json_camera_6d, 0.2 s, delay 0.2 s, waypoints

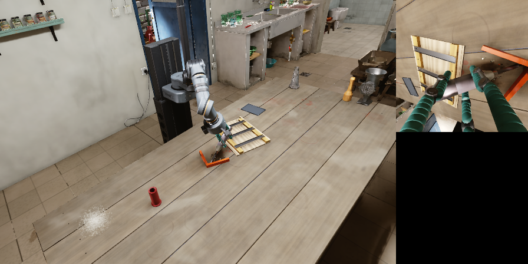R 147 43 1289, 38 52 76, -14 85 -51, 52. Base. Camera 1657, -10 -81 -58
{"arm": {"position": [0.147, 0.043, 1.289], "rotation": [0.914, -0.091, -0.396, -0.136, 0.850, -0.509], "gripper": 0.052}, "base": [0.000, 0.000, 0.000]}

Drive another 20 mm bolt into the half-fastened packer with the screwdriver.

{"arm": {"position": [0.157, 0.051, 1.276], "rotation": [0.869, -0.026, -0.495, -0.251, 0.837, -0.485], "gripper": 0.012}, "base": [0.000, 0.001, 0.000]}
